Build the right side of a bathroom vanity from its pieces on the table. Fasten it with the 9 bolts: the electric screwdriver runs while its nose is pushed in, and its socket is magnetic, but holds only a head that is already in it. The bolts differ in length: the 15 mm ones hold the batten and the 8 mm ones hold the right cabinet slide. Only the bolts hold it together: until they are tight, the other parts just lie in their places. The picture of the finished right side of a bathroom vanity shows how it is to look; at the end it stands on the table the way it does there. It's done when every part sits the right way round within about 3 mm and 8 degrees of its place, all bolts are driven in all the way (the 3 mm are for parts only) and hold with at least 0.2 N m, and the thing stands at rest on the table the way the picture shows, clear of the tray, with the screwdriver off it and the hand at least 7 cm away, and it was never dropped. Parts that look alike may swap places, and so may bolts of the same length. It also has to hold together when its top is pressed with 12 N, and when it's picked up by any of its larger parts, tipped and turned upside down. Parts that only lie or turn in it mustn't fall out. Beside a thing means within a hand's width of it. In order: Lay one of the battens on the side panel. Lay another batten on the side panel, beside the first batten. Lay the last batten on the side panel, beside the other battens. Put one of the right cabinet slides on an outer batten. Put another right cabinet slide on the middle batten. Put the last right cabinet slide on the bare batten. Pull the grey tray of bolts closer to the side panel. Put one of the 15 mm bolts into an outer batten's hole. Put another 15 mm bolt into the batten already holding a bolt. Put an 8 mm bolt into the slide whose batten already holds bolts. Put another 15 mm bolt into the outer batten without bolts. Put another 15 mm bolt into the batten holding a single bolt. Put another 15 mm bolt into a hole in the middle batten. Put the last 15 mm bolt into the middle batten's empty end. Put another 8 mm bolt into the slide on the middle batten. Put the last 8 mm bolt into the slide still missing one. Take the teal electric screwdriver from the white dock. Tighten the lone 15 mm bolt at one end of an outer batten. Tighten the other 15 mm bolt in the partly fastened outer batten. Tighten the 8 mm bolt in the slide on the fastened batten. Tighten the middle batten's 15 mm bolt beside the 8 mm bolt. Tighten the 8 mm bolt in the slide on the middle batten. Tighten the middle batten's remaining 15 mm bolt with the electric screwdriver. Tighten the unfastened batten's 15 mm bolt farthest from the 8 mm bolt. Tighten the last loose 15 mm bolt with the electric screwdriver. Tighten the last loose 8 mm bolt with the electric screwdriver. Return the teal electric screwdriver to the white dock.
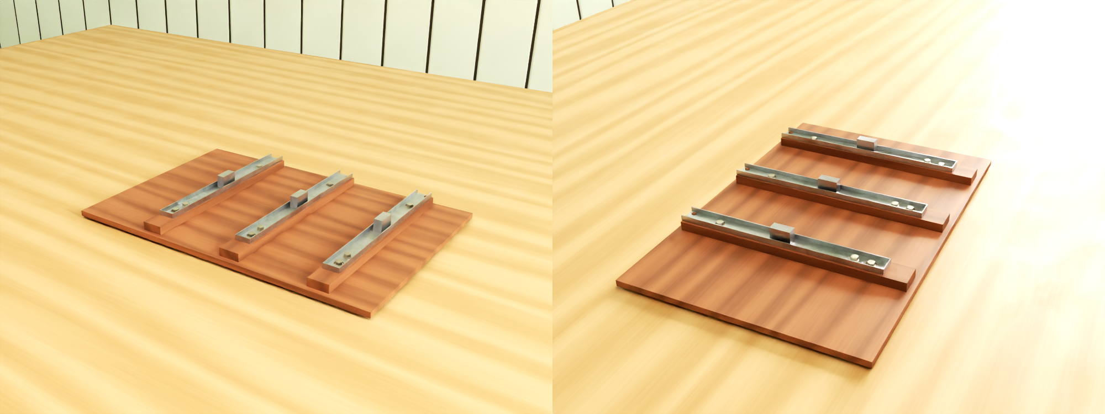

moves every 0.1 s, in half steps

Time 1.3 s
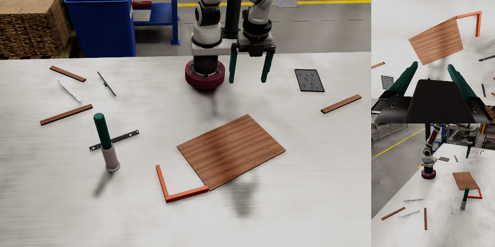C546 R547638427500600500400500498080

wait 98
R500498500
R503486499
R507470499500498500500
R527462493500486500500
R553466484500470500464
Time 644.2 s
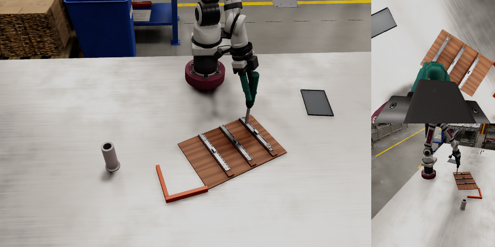C546 R559671448530593480442501419028

hold
R503506499
R503508499
hold
hold
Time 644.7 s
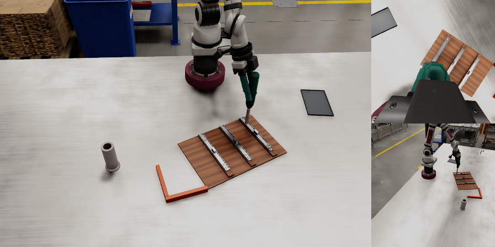C546 R559671448531593480443501418028

hold
R502508501
hold
hold
R502510501
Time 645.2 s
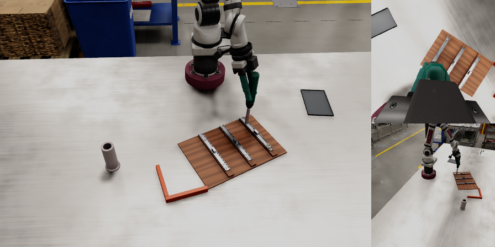C546 R559671449531593479442501419028

hold
hold
hold
hold
hold
hold
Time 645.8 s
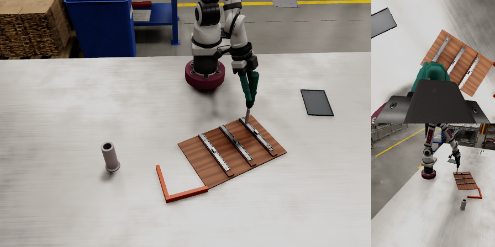C546 R559671449531593479442501419028

hold
hold
hold
hold
hold
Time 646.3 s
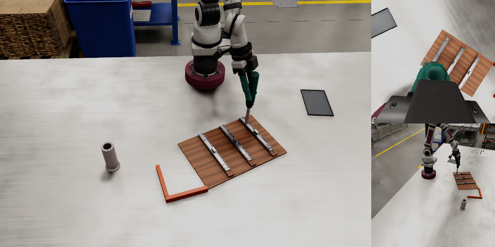C546 R559671449531593479442501419028

hold
hold
hold
hold
hold
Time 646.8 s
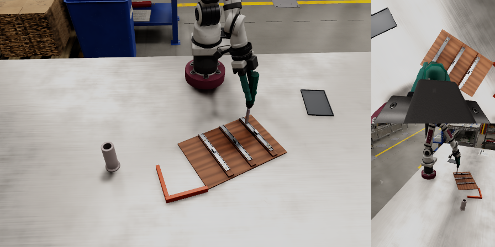C546 R559671449531593479442501419028

hold
hold
hold
hold
hold
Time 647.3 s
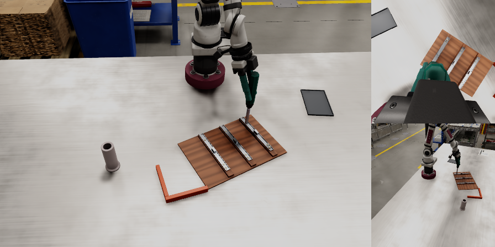C546 R559671449531593479442501419028

hold
hold
hold
hold
hold
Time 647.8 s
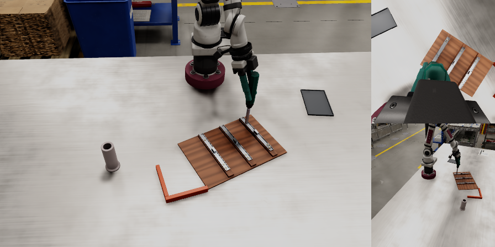C546 R559671449531593479442501419028

hold
hold
hold
hold
hold
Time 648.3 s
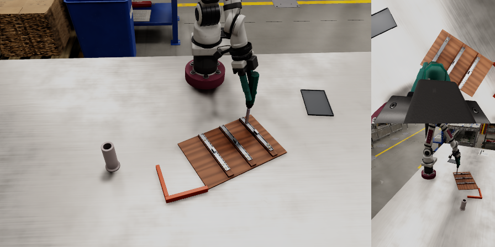C546 R559671449531593479442501419028

hold
hold
hold
hold
hold
